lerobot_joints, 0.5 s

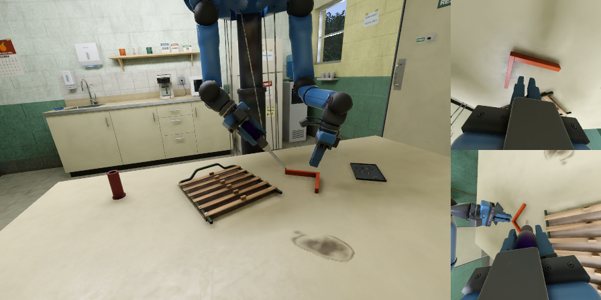R joints -2 7 97 42 -87 -17, 520 -47 202, 19 68 -71, 46 -70 -55, 40. L joints 2 10 80 18 -93 72, 488 163 78, -3 -30 -95, 96 -28 6, 11. Torso joints 774. Base. Camera 1224 -130 412, -94 -4 -33, -2 100 -8
{"right_j1.pos": -2.3, "right_j2.pos": 6.8, "right_j3.pos": 96.5, "right_j4.pos": 42.2, "right_j5.pos": -87.0, "right_j6.pos": -17.1, "right_grip.pos": 42, "left_j1.pos": 2.1, "left_j2.pos": 9.9, "left_j3.pos": 80.2, "left_j4.pos": 17.7, "left_j5.pos": -92.8, "left_j6.pos": 71.7, "left_grip.pos": 11, "t1.pos": 774.4, "forward.pos": 0.0, "left.pos": 0.0, "turn_left.pos": 0.0}

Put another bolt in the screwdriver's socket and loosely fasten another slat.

{"right_j1.pos": 2.1, "right_j2.pos": 17.3, "right_j3.pos": 89.3, "right_j4.pos": 23.2, "right_j5.pos": -93.5, "right_j6.pos": -14.4, "right_grip.pos": 32, "left_j1.pos": 5.4, "left_j2.pos": 11.1, "left_j3.pos": 79.9, "left_j4.pos": 14.3, "left_j5.pos": -96.7, "left_j6.pos": 47.1, "left_grip.pos": 11, "t1.pos": 774.5, "forward.pos": 0.0, "left.pos": -0.1, "turn_left.pos": 0.0}
